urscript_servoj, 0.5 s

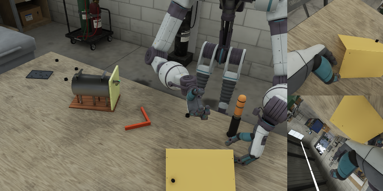R joints 31 20 -45 107 -60 -14 -101, 683 86 286, 54 40 74, 63 39 -67, 40, tips 21 28 153, 30 88 155, 6 88 154. L joints 25 22 -2 103 37 -87 69, 647 235 51, -3 -74 -67, -62 -51 59, 36, tips 21 -30 153, 30 -86 154, 6 -86 154. Torso joints 523. Base. Camera 1459 250 856, -71 -38 -58, -48 88 0
servoj([0.5414, 0.3471, -0.7845, 1.8699, -1.0471, -0.2422, -1.7570]) # right
rq_move(169) # right
set_thumb([0.021, 0.028, 0.153]) # right
set_index([0.030, 0.088, 0.155]) # right
set_middle([0.006, 0.088, 0.154]) # right
servoj([0.4353, 0.3780, -0.0309, 1.8030, 0.6491, -1.5184, 1.2015]) # left
rq_move(178) # left
set_thumb([0.021, -0.030, 0.153]) # left
set_index([0.030, -0.086, 0.154]) # left
set_middle([0.006, -0.086, 0.154]) # left
set_torso([0.523])
set_base([0.000, 0.000, 0.0000])

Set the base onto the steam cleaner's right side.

servoj([0.5415, 0.2425, -0.8963, 1.9999, -0.6239, -0.9828, -2.0595]) # right
set_thumb([0.022, 0.028, 0.154]) # right
servoj([0.4347, 0.3774, -0.0323, 1.8017, 0.6474, -1.5179, 1.2016]) # left
rq_move(177) # left
set_thumb([0.022, -0.029, 0.153]) # left
